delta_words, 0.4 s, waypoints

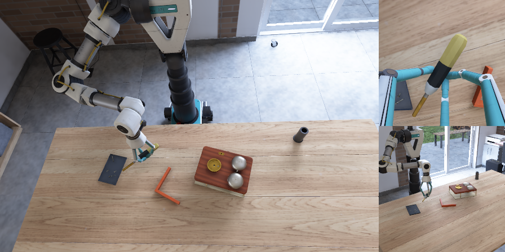R -305 983 406, -3 100 -7, 66 -3 -75, 19, tips 0 -23 199, 5 11 195, -5 11 195. Base. Camera 1808, -8 86 50, 100 9 0

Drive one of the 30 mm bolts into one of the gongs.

R left 34 near 32 tipnear 8 cw 29 close 1t500533488i478479487m522479487 B500500500
